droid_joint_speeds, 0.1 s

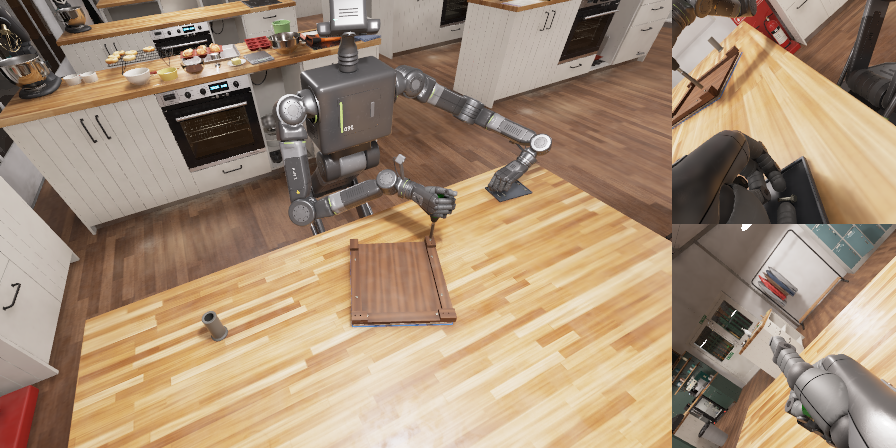R joints 29 11 -60 110 148 44 -34, 462 137 220, 38 92 -2, 92 -38 -2, 0, tips 65 95 80, 22 45 74, 5 44 75, -12 43 74, -29 48 76. L joints 9 60 -4 67 101 -98 -112, 318 494 1, 0 -11 -99, 6 99 -11, 3, tips 18 -34 107, 18 -60 107, 6 -44 75, -10 -40 66, -21 -39 59. Torso joints 283. Base. Camera 1013 -469 850, -68 25 -69, 41 91 -7

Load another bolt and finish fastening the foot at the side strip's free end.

[0.00, 0.00, 0.00, 0.00, 0.00, 0.00, 0.00, 1.00, 0.000, 0.000, 0.000, 0.000, 0.000, 0.000, 0.000, 0.000, 0.000, 0.000, 0.000, 0.000, 0.000, 0.000, 0.000, 0.07, -0.03, -0.05, -0.07, -0.03, -0.01, -0.03, 0.97, 0.000, 0.000, 0.000, 0.000, 0.000, 0.000, 0.000, 0.000, 0.000, 0.000, 0.000, 0.000, 0.000, 0.000, 0.000, 0.000, 0.000, 0.000, 0.00]
